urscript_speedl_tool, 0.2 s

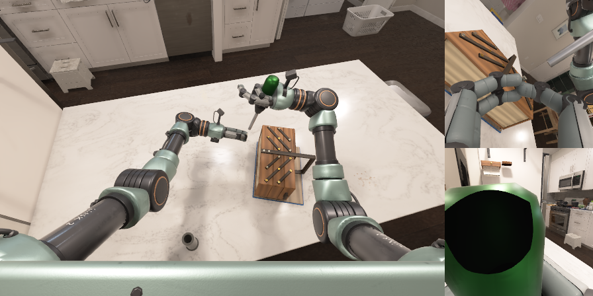R 49 356 436, -98 -15 10, 10 -3 99, 0, tips 0 6 137, 12 -31 59, -12 -31 61. L 93 574 433, 98 15 -13, 2 -73 -68, 0, tips 0 6 128, 12 -5 129, -12 -4 130. Base. Head 0 56. Camera 785, 0 83 56, 100 0 0

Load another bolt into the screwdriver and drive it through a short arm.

speedl(in_tool([-0.038, -0.035, -0.001, 0.56, -0.01, 0.03]), a=5) # right
rq_move(255) # right
set_thumb([0.000, 0.000, 0.000]) # right
set_index([0.000, 0.000, 0.000]) # right
set_middle([0.000, 0.000, 0.000]) # right
speedl(in_tool([0.005, 0.002, -0.003, 0.00, 0.00, 0.00]), a=5) # left
rq_move(255) # left
set_thumb([0.000, 0.000, 0.000]) # left
set_index([0.000, 0.000, 0.000]) # left
set_middle([0.000, 0.000, 0.000]) # left
set_base([0.000, 0.000, 0.00])
set_head([0.00, 0.00])
